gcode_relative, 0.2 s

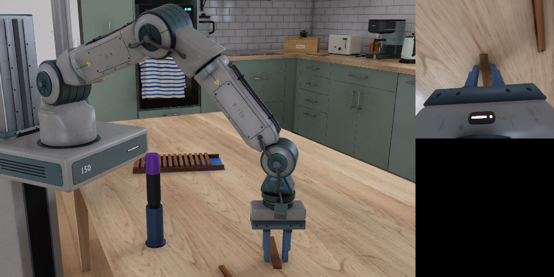R 661 -34 12, 0 0 -100, -90 -43 0, 28. Base. Camera 910 -866 513, -43 86 -27, 90 45 0

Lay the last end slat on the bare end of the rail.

G91 G1 X0.1 Y0.4 Z1.5 A0.0 B0.0 C0.0 S28.5
